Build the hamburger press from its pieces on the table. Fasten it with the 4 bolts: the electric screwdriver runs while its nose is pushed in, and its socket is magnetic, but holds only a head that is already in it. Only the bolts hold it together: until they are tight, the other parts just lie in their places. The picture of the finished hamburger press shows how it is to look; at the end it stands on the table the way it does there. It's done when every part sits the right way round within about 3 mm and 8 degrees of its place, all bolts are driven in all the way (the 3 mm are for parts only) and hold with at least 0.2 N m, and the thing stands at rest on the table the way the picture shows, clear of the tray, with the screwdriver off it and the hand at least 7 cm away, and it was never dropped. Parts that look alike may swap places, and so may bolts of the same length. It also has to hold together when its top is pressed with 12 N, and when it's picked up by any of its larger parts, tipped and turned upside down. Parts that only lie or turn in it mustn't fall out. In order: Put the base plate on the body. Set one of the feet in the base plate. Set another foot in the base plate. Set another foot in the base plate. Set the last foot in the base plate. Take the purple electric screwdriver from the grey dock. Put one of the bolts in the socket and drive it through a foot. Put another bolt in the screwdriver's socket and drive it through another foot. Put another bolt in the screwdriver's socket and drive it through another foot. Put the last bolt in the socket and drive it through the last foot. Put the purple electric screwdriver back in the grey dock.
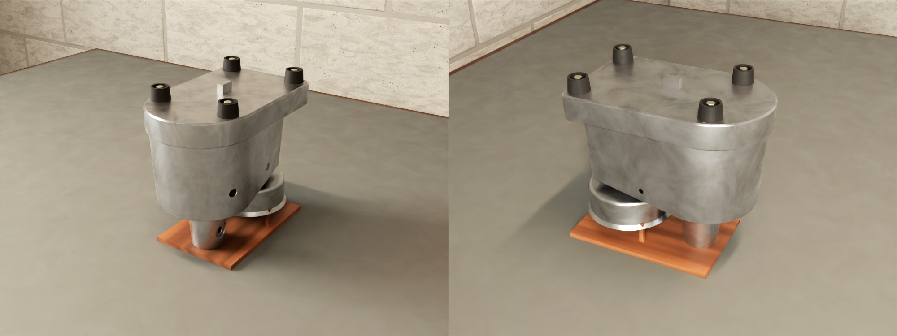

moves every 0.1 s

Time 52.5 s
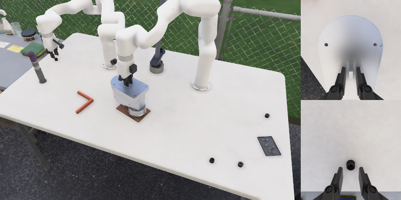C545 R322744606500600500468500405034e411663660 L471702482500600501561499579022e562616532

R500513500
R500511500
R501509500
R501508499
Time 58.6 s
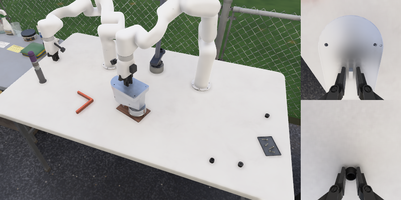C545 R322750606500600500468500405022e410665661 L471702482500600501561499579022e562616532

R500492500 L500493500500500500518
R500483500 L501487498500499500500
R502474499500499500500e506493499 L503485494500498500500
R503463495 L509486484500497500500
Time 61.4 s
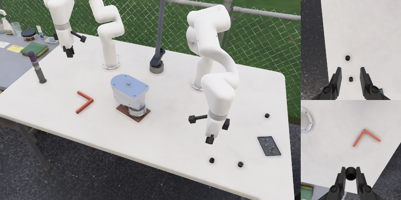C545 R391682518500600500498500400022e399626623 L571714401499600501527499596040e561624503

R544498466500496500500 L550518484500496499500
R546500467500496500500 L551521485499496500500
R546500469499496500500 L548521485499495500500
R546502470499496499500e510489470 L544523487500496500500
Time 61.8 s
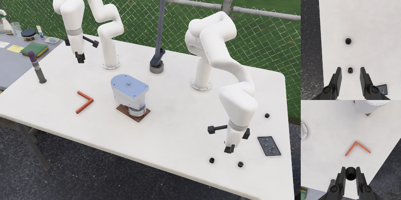C545 R410682504499600501504501400022e403619610 L592722395499600501521499598040e563630493

R548503470499496499500 L539524488500496500500
R546506473500496500500 L535524492499496500500
R548507473499496500500 L528523494499497500500e505515484
R545509477499496500500 L519522497499497500500
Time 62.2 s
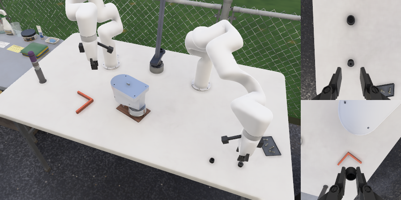C545 R430684493499600500510500400022e410615597 L606732391499600501516499599040e567637484

R542510480499496499500 L513519499
R537511484500496499500 L509515500500498500500
R532513487500496499500 L502512499500499500500
R526514490500497500500 L501508499
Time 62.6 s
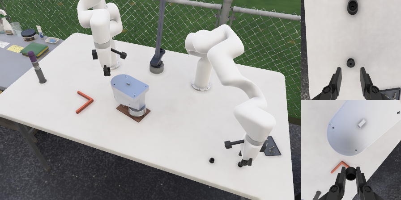C545 R446688486500600500516500401022e420613588 L610739390499600501513500599040e568641481

R519514492499497500500
R510511494
R505510498
R501506500500499500500
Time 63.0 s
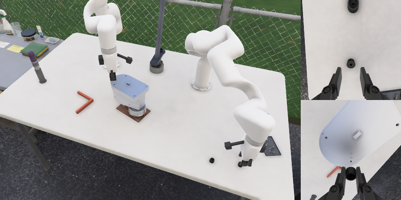C545 R452693483500600500518500402022e424613584 L610740390499600500513500599040e568641481

hold
hold
hold
R500500500
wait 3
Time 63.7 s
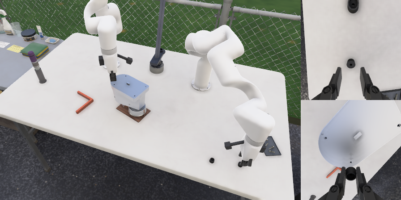C545 R452694483500600500519500402022e424613584 L610739390499600500513500599040e568641481

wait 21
R500503500
R501506500
R500510500
R500511500
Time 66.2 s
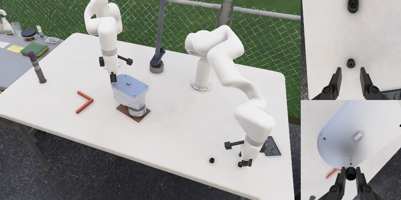C545 R452696483500600500519500402022e424613584 L610739390499600500513500599040e568641481

R500511500
R500509500
R500508501
R500507500
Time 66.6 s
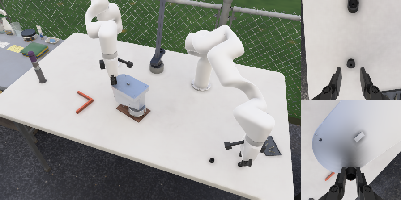C545 R452700483500600500519500402022e425613583 L610739390499600500513500599040e568641481

R501506500
R500505500
R500503500
R500502500500500500514
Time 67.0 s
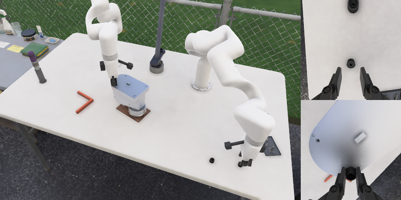C545 R452702483500600500519500402022e426613583 L610739390499600500513500599040e568641481

hold
hold
R500500500500500500494
hold
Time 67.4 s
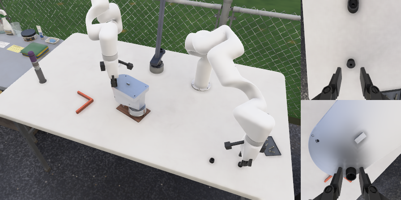C545 R452702483500600500519500402036e426613583 L610739390499600500513500599040e568641481

hold
hold
hold
hold
